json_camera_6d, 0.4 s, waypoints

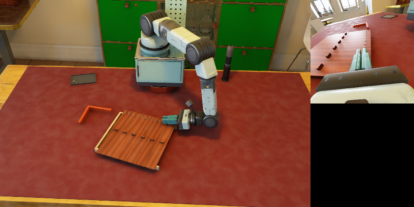R 49 80 1592, -95 4 30, 20 -63 75, 6. Camera 1129, -1 -77 -64
{"arm": {"position": [0.049, 0.080, 1.592], "rotation": [-0.221, -0.775, -0.592, 0.204, -0.630, 0.749], "gripper": 0.006}}

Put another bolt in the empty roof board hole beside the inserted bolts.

{"arm": {"position": [0.049, 0.083, 1.594], "rotation": [-0.221, -0.775, -0.592, 0.204, -0.630, 0.749], "gripper": 0.020}}
